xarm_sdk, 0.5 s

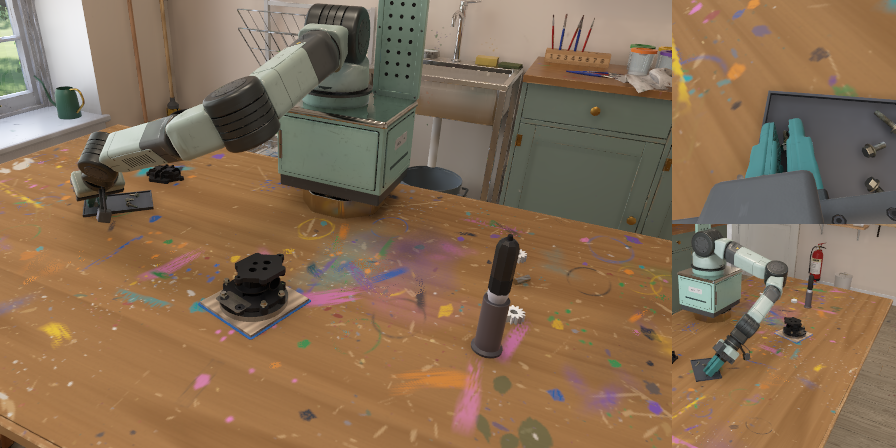R 314 -474 22, -34 -64 -69, -88 48 0, 11. Camera 1057 463 545, -80 -37 -47, -43 90 3
arm.set_servo_cartesian([313.8, -474.5, 22.2, -179.6, -46.6, -118.7])
arm.set_gripper_position(96)

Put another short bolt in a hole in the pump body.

arm.set_servo_cartesian([319.7, -461.5, 40.8, -183.4, -46.0, -114.1])
arm.set_gripper_position(0)
